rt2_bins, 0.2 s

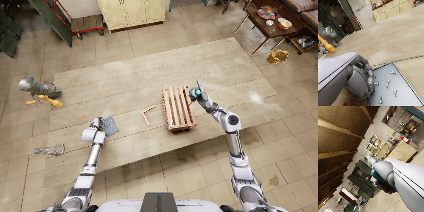R 465 -140 392, 1 99 13, 99 -2 14, 0, tips 64 97 79, 21 37 77, 5 33 71, -11 33 68, -28 44 74. L 401 453 1, 12 -17 -98, -80 -59 0, 0, tips 15 -40 108, 21 -52 110, 5 -44 69, -12 -41 61, -27 -38 56. Base. Head 0 69. Camera 216 0 869, 36 0 -93, 0 -100 0

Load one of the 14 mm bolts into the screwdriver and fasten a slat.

0 128 128 128 128 128 128 254 128 128 128 128 128 128 128 128 128 128 128 128 128 128 128 128 127 129 128 128 128 255 128 128 128 128 129 127 128 128 128 128 128 127 128 127 127 128 128 128 128 128
